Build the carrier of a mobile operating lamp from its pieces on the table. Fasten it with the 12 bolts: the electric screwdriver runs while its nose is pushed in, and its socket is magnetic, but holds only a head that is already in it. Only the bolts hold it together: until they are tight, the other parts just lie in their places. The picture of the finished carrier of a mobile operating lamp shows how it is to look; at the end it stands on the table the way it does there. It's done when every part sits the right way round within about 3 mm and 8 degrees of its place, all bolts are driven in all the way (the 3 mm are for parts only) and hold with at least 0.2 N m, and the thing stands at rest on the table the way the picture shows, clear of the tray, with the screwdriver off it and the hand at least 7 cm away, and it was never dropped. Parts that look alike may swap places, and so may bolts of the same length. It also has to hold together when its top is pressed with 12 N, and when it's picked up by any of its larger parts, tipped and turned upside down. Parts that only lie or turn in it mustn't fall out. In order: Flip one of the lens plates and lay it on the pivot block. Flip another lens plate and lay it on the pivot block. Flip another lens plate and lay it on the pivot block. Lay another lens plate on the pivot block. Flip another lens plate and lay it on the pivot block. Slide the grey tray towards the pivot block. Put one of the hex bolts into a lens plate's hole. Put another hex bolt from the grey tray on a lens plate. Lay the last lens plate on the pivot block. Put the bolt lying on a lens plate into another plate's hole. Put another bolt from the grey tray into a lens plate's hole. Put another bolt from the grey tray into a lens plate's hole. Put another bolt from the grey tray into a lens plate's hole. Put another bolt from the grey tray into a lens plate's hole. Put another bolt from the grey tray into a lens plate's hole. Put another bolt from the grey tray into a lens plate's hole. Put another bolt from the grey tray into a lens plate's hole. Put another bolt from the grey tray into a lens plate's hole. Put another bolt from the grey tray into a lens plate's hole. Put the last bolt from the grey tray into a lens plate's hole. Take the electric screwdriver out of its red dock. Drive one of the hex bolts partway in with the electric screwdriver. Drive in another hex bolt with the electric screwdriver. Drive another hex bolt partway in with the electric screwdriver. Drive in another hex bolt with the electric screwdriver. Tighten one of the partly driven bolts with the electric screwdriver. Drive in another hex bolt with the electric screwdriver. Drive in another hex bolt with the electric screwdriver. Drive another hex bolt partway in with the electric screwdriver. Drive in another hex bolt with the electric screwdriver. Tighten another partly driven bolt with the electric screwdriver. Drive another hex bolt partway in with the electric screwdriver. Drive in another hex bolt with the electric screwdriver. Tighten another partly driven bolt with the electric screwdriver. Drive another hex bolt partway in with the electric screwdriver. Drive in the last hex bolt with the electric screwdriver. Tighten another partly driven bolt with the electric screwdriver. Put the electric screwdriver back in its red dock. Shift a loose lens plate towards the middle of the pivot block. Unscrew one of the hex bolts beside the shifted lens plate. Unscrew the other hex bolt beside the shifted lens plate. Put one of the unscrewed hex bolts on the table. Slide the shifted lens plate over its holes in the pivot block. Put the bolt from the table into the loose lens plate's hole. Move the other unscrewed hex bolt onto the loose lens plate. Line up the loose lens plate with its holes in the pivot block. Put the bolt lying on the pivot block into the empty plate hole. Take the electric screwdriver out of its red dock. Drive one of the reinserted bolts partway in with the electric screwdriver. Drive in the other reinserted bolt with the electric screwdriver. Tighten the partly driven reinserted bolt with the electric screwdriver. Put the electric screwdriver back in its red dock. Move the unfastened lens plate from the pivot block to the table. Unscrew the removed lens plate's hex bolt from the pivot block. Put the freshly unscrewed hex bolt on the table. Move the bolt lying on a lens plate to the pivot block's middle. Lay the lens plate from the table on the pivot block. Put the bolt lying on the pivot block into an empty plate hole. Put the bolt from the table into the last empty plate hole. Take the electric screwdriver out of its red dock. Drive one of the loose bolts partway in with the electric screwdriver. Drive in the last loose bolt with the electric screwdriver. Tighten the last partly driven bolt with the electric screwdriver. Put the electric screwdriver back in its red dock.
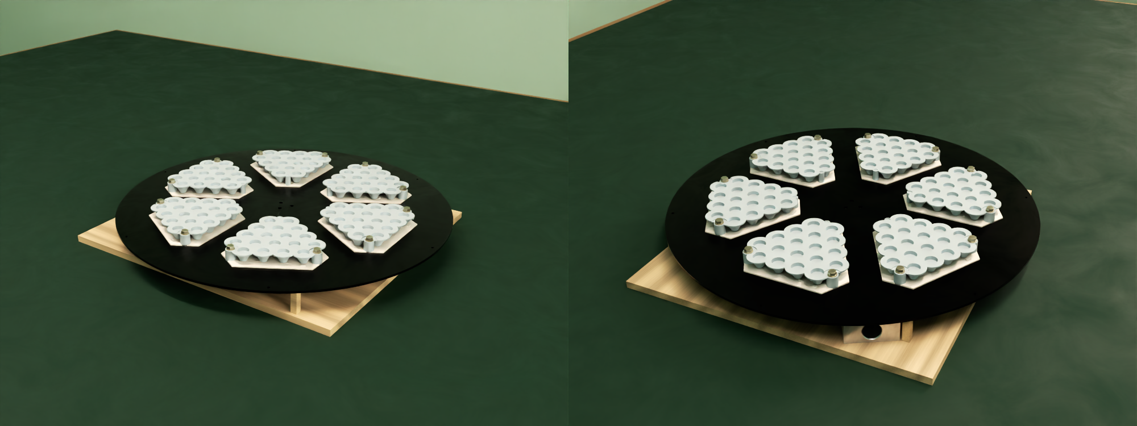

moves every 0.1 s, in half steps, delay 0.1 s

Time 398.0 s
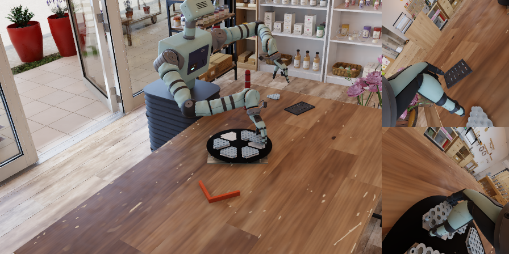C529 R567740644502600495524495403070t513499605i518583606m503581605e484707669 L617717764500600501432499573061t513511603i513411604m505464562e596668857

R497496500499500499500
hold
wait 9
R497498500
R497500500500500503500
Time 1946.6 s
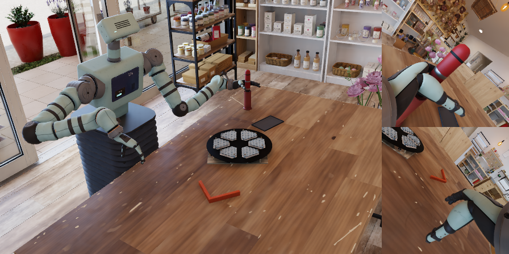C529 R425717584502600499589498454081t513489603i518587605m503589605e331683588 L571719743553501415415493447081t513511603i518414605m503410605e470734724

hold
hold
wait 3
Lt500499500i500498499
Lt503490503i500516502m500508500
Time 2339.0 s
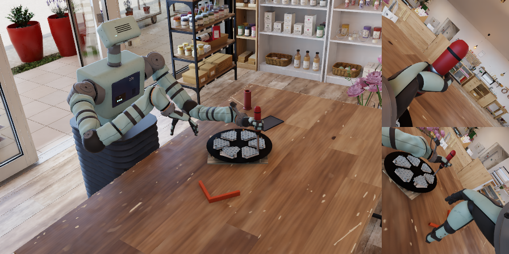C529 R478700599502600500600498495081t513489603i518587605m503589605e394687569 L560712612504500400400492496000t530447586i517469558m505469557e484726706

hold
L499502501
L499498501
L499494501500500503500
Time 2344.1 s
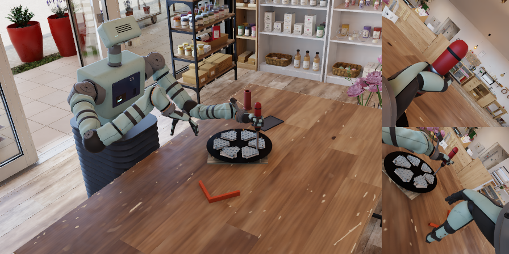C529 R478700598502600500600498496081t513489603i518587605m503589605e394686569 L560707612504500400400491496000t530447586i517469558m504470557e484725705

L499494501
L500492503
L507488513i501492490m501492491
L518484527
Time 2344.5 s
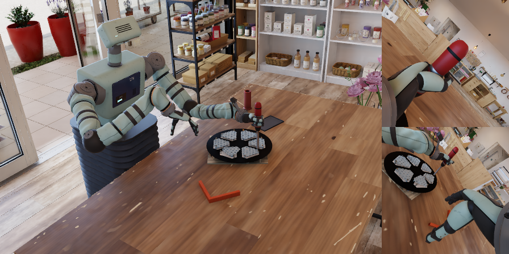C529 R478700598502600500600498496081t513489603i518587605m503589605e394686569 L561706613504500400400491496000t530447586i516469558m504470557e485725706

L524486538
L525490543
L521496533e525488531
L511500517
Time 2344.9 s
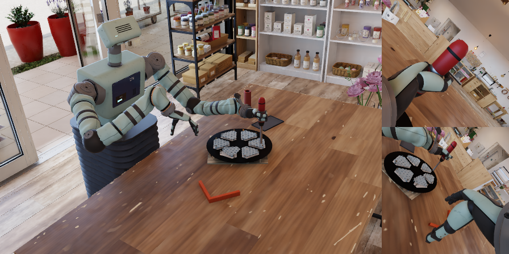C529 R478700599502600500600498496081t513489603i518587605m503589605e394686569 L566705621504500400400491496000t530447586i516469558m505470557e490724713

L501500507
hold
Li502492490
hold
hold
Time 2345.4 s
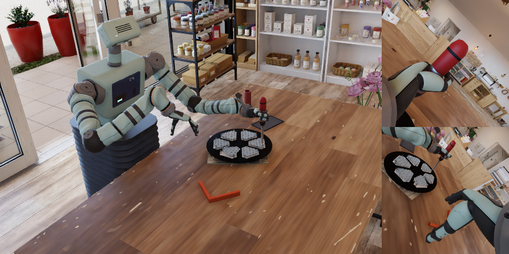C529 R478700598502600500600498495081t513489603i518587605m503589605e394686569 L567706622504500400400491496000t530447586i517469558m505470557e490724714

hold
hold
hold
hold
hold
hold
hold
Li501492489
hold
hold
hold
Lm500492492
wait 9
Li501492490
hold
hold
hold
hold
hold
hold
Lm501493491
hold
hold
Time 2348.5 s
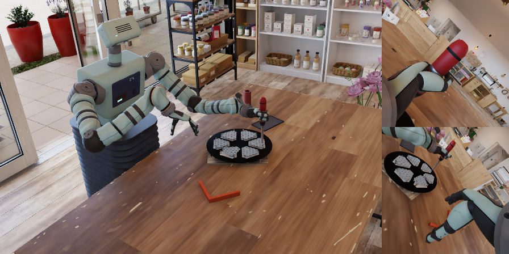C529 R478700598502600500600498495081t513489603i518587605m503589605e394686569 L567706622504500400400491496000t530447586i517469558m505470557e490724714

hold
hold
hold
Lm500492491
hold
hold
hold
hold
Li501492489
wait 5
L499496501
L499498501m500492491
L500498503
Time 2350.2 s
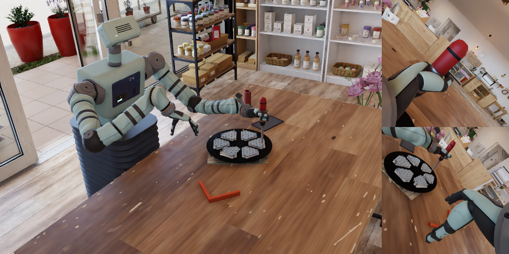C529 R478700598502600500600498496081t513489603i518587605m503589605e394686569 L567706622504500400400491496000t530447586i517469558m505470557e490724714

L500502503
L499504501
L497504503
L499502504
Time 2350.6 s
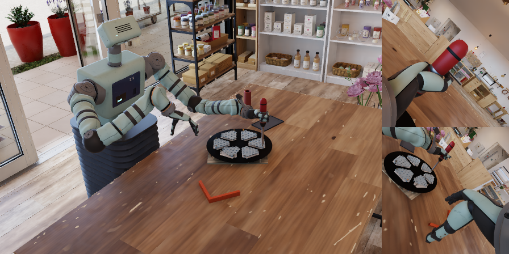C529 R478700598502600500600498496081t513489603i518587605m503589605e394686569 L567708622504500400400491496000t530447586i517469558m505470557e491724714

L500500503
L500500500m500492492
L499500501
hold
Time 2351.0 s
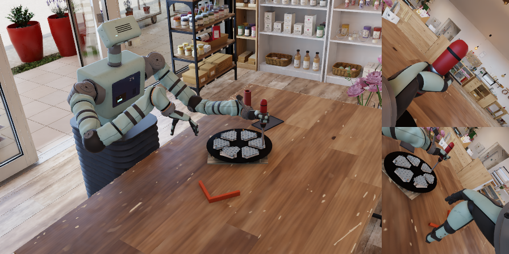C529 R478700599502600500600498496081t513489603i518587605m503589605e394686569 L568708622504500400400491496000t530447586i517469558m505470557e491723715

L497494500
L499494501
hold
hold
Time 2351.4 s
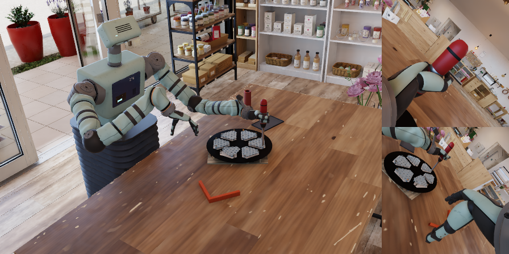C529 R478700598502600500600498496081t513489603i518587605m503589605e394686569 L568708622504500400400491496000t530447586i517469558m505470557e491723715

hold
hold
Li501492490
hold
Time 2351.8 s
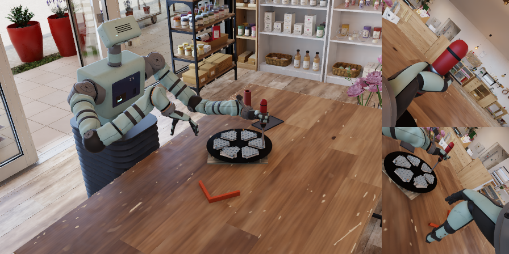C529 R478700599502600500600498496081t513489603i518587605m503589605e394686569 L568708622504500400400491496000t530447586i516469558m505470557e491724715

hold
hold
hold
hold
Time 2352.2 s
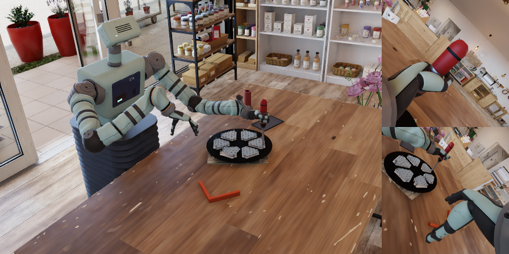C529 R478700598502600500600498496081t513489603i518587605m503589605e394686569 L568708622504500400400491496000t530447586i516469558m504470557e491724715

hold
hold
hold
hold
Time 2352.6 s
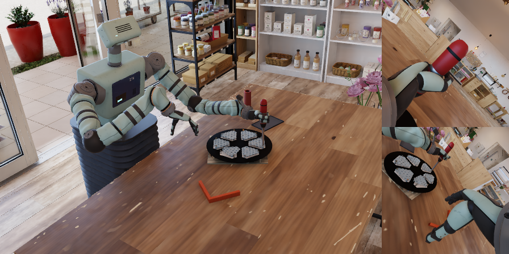C529 R478700598502600500600498496081t513489603i518587605m503589605e394686569 L568708622504500400400491496000t530447586i516469558m504470557e491724715

hold
hold
hold
Li502492490m500492491
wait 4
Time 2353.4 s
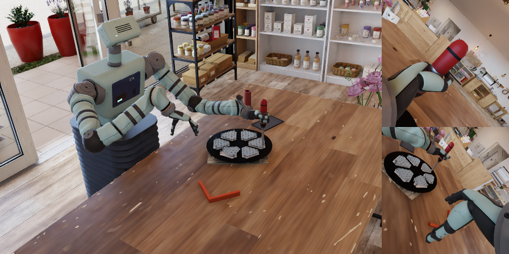C529 R478700599502600500600498496081t513489603i518587605m503589605e394686569 L568708622504500400400491496000t530447586i517469558m504470557e491724715

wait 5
Li501492489
hold
hold
hold
L497496503
L496498501
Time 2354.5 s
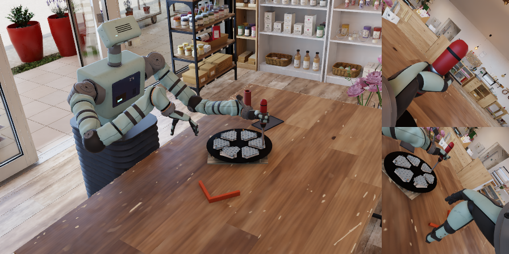C529 R478700598502600500600498496081t513489603i518587605m503589605e394686569 L568708622504500400400491496000t530447586i517469558m504470557e491724715

L496502501
L497504500
L499508501
L499508501499500501500
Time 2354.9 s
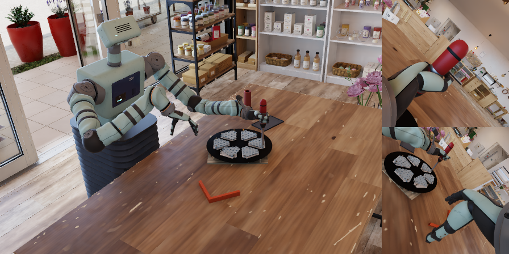C529 R478700599502600500600498495081t513489603i518587605m503589605e394686569 L567709622504500400400491496000t530447586i517469558m504470557e491724715

L499510501
L499508501497500500500
hold
hold
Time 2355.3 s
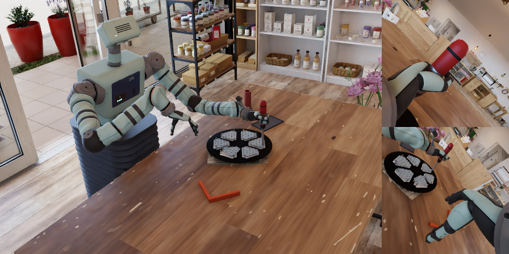C529 R478700599502600500600498495081t513489603i518587605m503589605e394687569 L567710622503500400400492497000t530447586i517469558m504470557e491724715

L499504501
Lm501492491
hold
L499504501i501492490
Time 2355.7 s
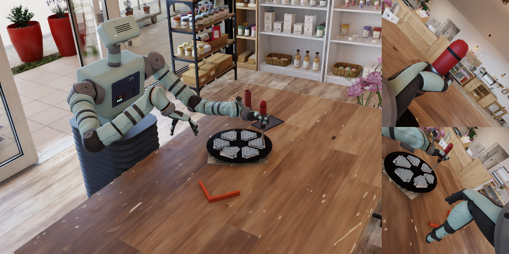C529 R478700599502600500600498495081t513489603i518587605m503589605e394687569 L567710622504500400400492497000t530447586i517469558m505470557e491724715

hold
hold
hold
hold
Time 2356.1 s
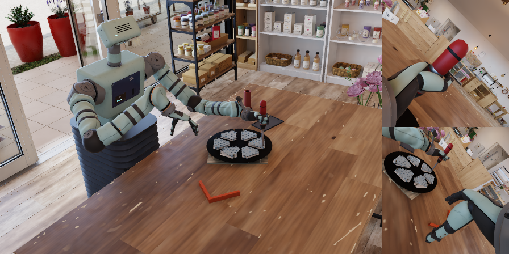C529 R478700599502600500600498496081t513489603i518587605m503589605e394687569 L567710622504500400400492497000t530447586i517469558m505470557e491724715

L499504501m500492491
hold
hold
hold
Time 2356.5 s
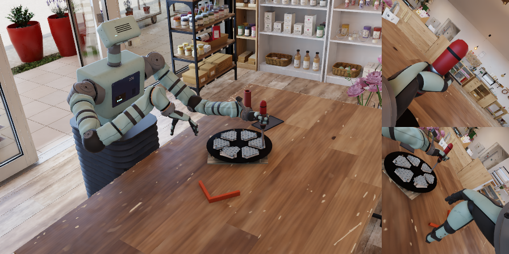C529 R478700599502600500600498495081t513489603i518587605m503589605e394687569 L567710622504500400400492497000t530447586i517469558m505470557e491724715

hold
Lm499492491
hold
hold
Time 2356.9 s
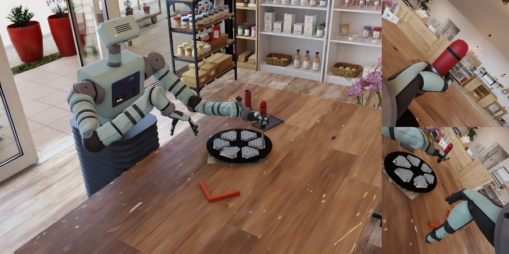C529 R478700599502600500600498495081t513489603i518587605m503589605e394687569 L567710622504500400400492497000t530447586i517469558m504470557e491724715

hold
hold
hold
hold
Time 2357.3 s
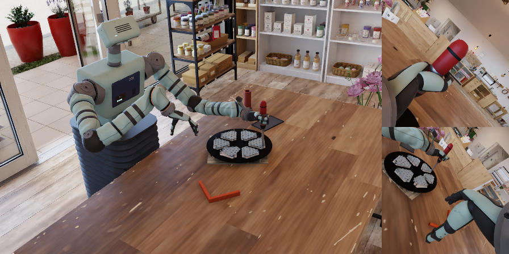C529 R478700599502600500600498495081t513489603i518587605m503589605e394686569 L567710622504500400400492496000t530447586i517469558m504470557e491724715

Lm501492491
L499500501
L499496501
L500492503
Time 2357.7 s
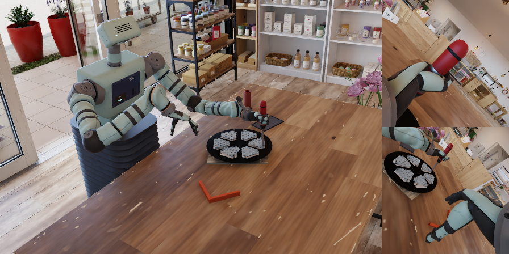C529 R478700599502600500600498496081t513489603i518587605m503589605e394687569 L568710622504500400400492496000t530447586i517469558m505470557e491724715

L500490503500500500500
L497482503
L494474503500500500500
L493476501
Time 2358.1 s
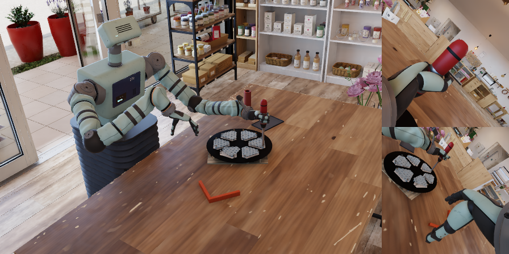C529 R479700598502600500600498496081t513489603i518587605m503589605e394686569 L568708622504500400400491496000t530447586i517469558m505470557e491724715

L496482501
L499488501
hold
hold
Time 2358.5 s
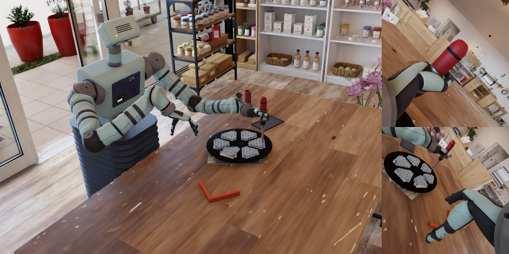C529 R478700598502600500600498495081t513489603i518587605m503589605e394686569 L568706622504500400400491496000t530447586i517469558m505470557e491723715

hold
Lm500492491
hold
hold
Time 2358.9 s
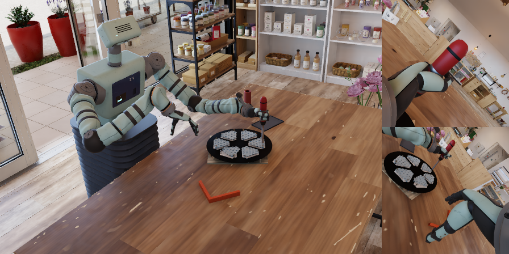C529 R478700599502600500600498496081t513489603i518587605m503589605e394686569 L568706622504499400400491496000t530447586i517469558m505470557e491723715

hold
hold
hold
hold
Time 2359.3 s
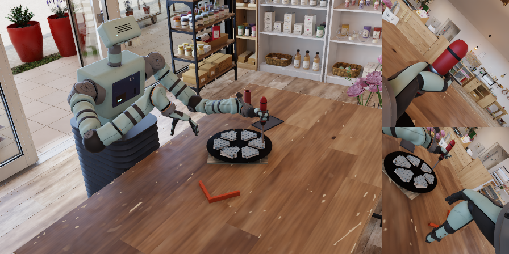C529 R478700598502600500600498495081t513489603i518587605m503589605e394686569 L568706622504500400400491496000t530447586i517469558m505470557e491723715

hold
hold
hold
hold
hold
hold
hold
hold
hold
hold
hold
Lm500492492
hold
hold
hold
hold
hold
hold
hold
hold
hold
hold
hold
hold
hold
Lm500492491
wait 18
Li501492489
hold
hold
hold
hold
hold
hold
hold
hold
Lm501492491
hold
L498494510503498500500
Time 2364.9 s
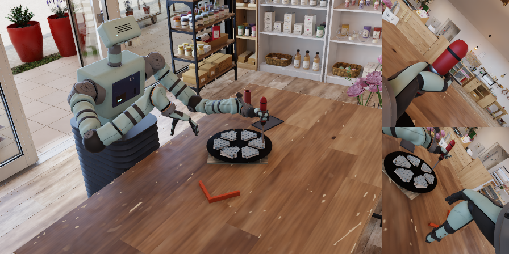C529 R478700598502600500600498496081t513489603i518587605m503589605e394686569 L568706622504500400400491496000t530447586i517469558m505470557e491723715

L500492523
L502490540500494500500
L505488559500492500500
L506490564500492500500
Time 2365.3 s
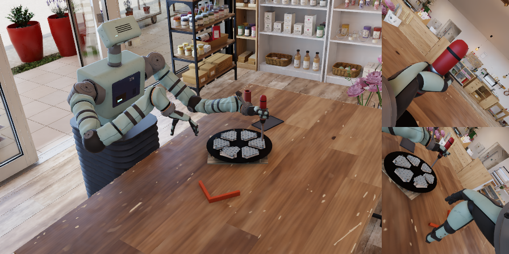C529 R478700598502600500600498496081t513489603i518587605m503589605e394686569 L568705629507500400401491493000t530447586i517469558m505470557e489726719

L506494555500492500500
L507498538500494500500
L504498518m500492491
L500498506
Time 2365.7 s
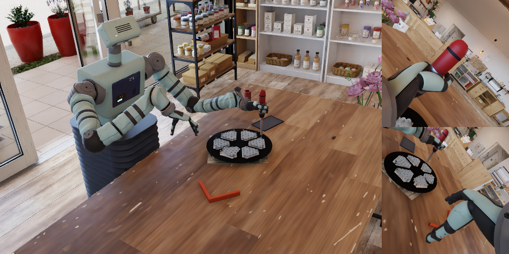C529 R478700599502600500600498495081t513489603i518587605m503589605e394686569 L570705639512500401401491488000t530447586i517469558m505470557e488728724

L497498503
Li501492490
hold
hold
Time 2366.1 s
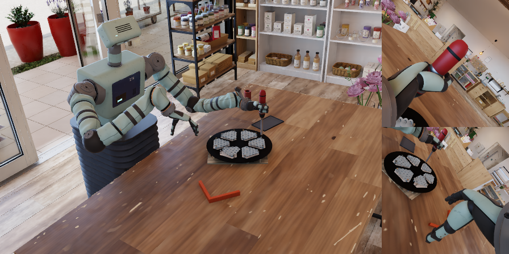C529 R478700599502600500600498495081t513489603i518587605m503589605e394686569 L570705640512500401401491488000t530447586i517469558m505470557e488729724

hold
hold
hold
Lm500492491
hold
hold
hold
hold
hold
hold
hold
Li502492490
hold
hold
hold
hold
hold
hold
Li501492490
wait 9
Lm500492492
hold
hold
hold
hold
hold
hold
hold
hold
Li501492490
hold
hold
hold
hold
hold
Lm500492491
hold
hold
hold
hold
hold
L499498501
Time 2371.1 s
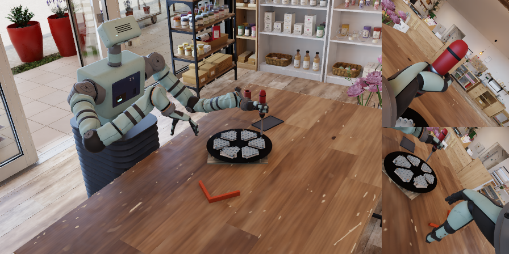C529 R478700599502600500600498496081t513489603i518587605m503589605e394686569 L570705640512500401401491488000t530447586i517469558m504470557e488729724

L497502503
L496506501i501492489
L494506500
L496506499
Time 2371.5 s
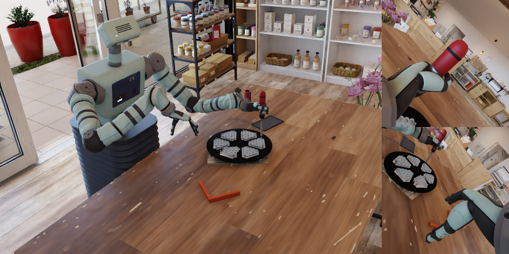C529 R478700599502600500600498496081t513489603i518587605m503589605e394686569 L570707640512500401401491488000t530447586i517469558m504470557e487729724

L499504499
L497502500
L496500501
hold
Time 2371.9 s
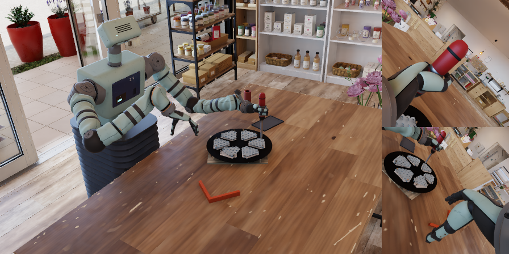C529 R478700599502600500600498496081t513489603i518587605m503589605e394686569 L570709640512500401401491488000t530447586i516469558m504470557e487730724

L499494501
hold
hold
hold
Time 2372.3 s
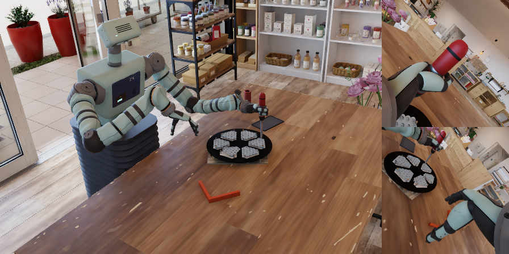C529 R478700599502600500600498495081t513489603i518587605m503589605e394686569 L570709640512500401401491488000t530447586i516469558m504470557e487729724

hold
hold
hold
hold
